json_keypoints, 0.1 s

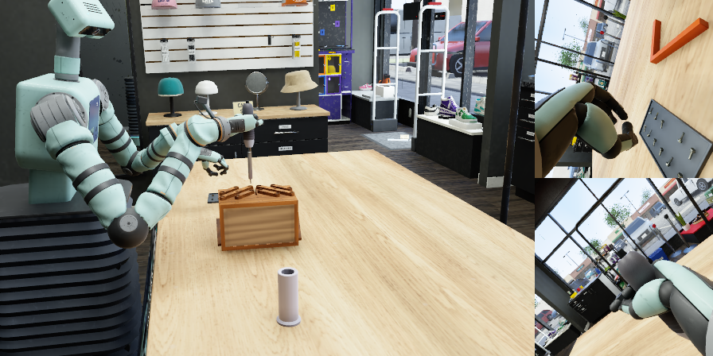R 552 -109 325, 45 89 0, 89 -45 2, 0, tips 11 45 98, 17 27 97, 5 36 64. L 469 168 92, 33 31 -89, -91 36 -21, 0, tips 15 -30 90, 16 -49 92, 5 -36 62. Base. Camera 354 -1507 543, 16 95 -27, 99 -17 -3
{"right": {"points": [497.8, -215.6, 324.3, 543.4, -104.2, 324.7, 561.2, -113.3, 325.1], "thumb": [10.6, 45.1, 98.3], "index": [17.0, 26.9, 96.8], "middle": [5.0, 35.6, 64.0]}, "left": {"points": [429.1, 129.9, 198.5, 459.8, 171.1, 89.6, 478.0, 163.9, 93.9], "thumb": [14.6, -30.3, 90.2], "index": [15.5, -48.7, 91.5], "middle": [5.5, -36.5, 62.2]}, "base": [0.0, 0.0, 0.000]}

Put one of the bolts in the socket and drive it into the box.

{"right": {"points": [497.4, -214.8, 321.4, 543.2, -103.5, 321.3, 561.0, -112.6, 321.7], "thumb": [18.7, 58.6, 90.6], "index": [19.1, 16.1, 89.0], "middle": [5.2, 35.9, 61.7]}, "left": {"points": [437.7, 144.3, 187.1, 457.1, 175.4, 72.3, 476.1, 170.3, 75.9], "thumb": [14.6, -30.1, 90.2], "index": [15.2, -48.2, 91.8], "middle": [5.2, -36.6, 61.8]}, "base": [0.0, 0.2, 0.000]}
